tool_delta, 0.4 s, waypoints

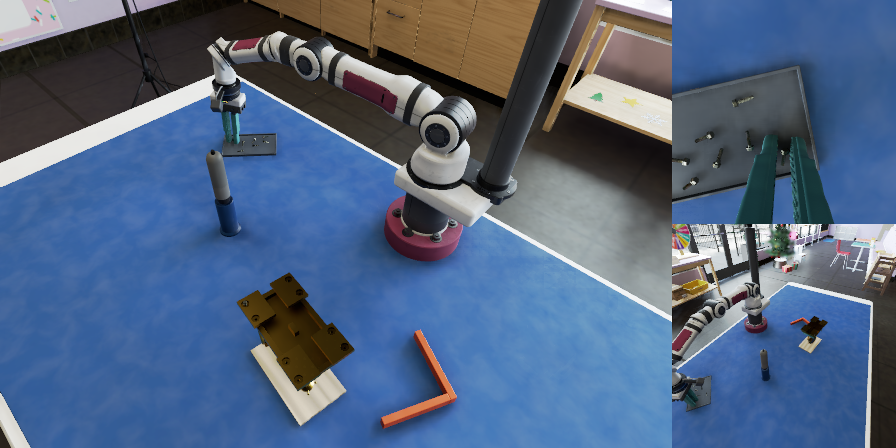R -272 708 993, -6 100 1, -97 -6 23, 11. Camera 724, 2 73 69, 100 -2 0

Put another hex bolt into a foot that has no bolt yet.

R501499499500500500489
